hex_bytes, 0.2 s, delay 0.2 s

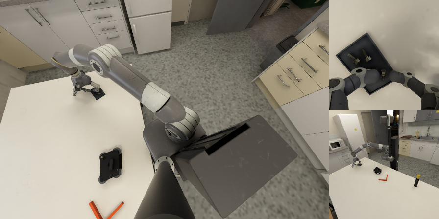R -563 745 455, 1 100 -8, -100 0 -9, 18, tips 0 -22 158, 30 124 157, 0 19 161, -30 124 157. Base. Head -30 68. Camera 757, 0 93 37, 100 0 0

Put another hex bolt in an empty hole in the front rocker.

800800800800800800F468008428008008008008007B2800800800800800800800800800
